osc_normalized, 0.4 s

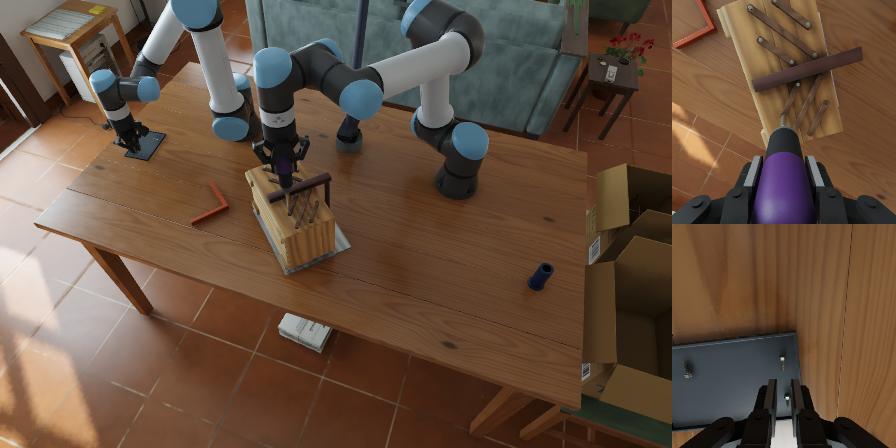R 326 -714 48, 0 0 -100, 100 -2 0, 12. L 517 -5 381, 0 0 -100, -50 87 0, 35. Camera 1204 375 1169, -57 -20 -80, -34 94 0

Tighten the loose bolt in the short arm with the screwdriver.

[0.000, 0.000, 0.000, 0.000, 0.000, 0.000, 0.72, 0.016, 0.005, -0.057, 0.000, 0.000, 0.000, 0.40]
